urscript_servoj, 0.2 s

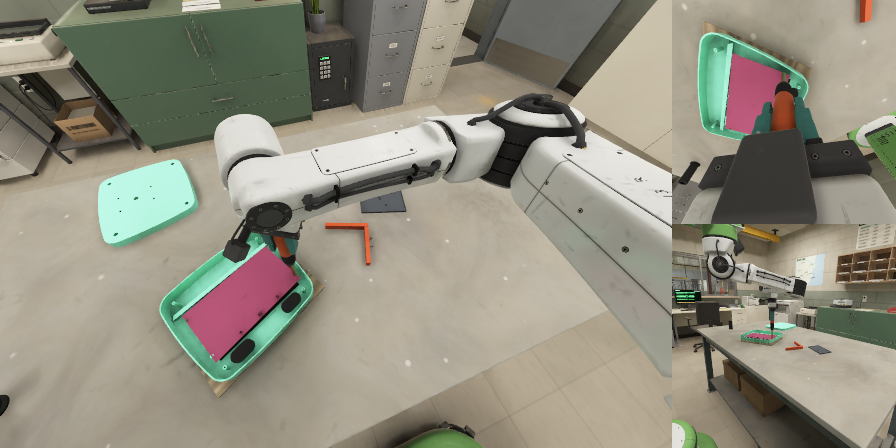R joints 29 78 -95 121 77 -92 122, 756 194 955, 1 1 -100, -50 -87 -1, 30. Torso joints 454. Base. Head -20 56. Camera 509 171 1363, 52 -19 -83, -34 -94 0
servoj([0.5000, 1.3577, -1.6513, 2.1034, 1.3390, -1.6015, 2.1289])
rq_move(173)
set_torso([0.454])
set_base([0.000, 0.000, 0.0000])
set_head([-0.3466, 0.9788])

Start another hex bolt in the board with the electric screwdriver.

servoj([0.4934, 1.3567, -1.6527, 2.0931, 1.3491, -1.6057, 2.1259])
rq_move(255)
